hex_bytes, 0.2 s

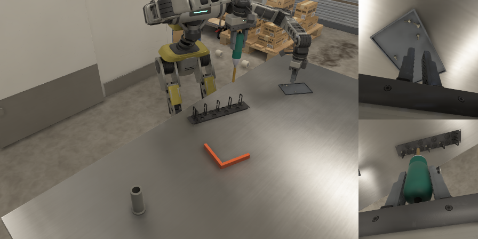R 231 486 1086, 1 100 0, -91 1 -41, 36. L 592 781 1325, 0 100 0, 57 0 82, 14. Base. Camera 1590, 0 62 78, 100 0 0

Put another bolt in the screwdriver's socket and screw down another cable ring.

800800800800800800C348567EF8027F480568BDF6800800800
